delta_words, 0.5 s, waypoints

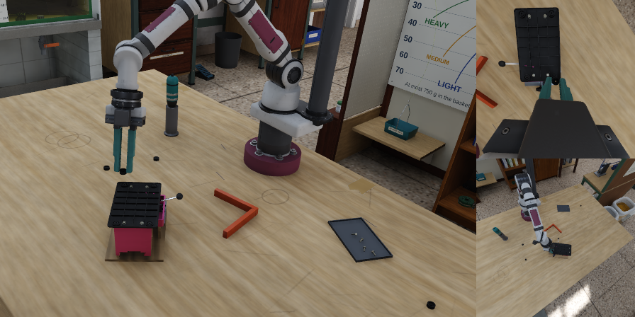R -208 561 918, -1 96 -30, -100 0 3, 16. Camera 699, 5 49 87, 100 -9 0

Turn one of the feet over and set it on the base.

R right 3 down 17 near 9 tipnear 3 close 16
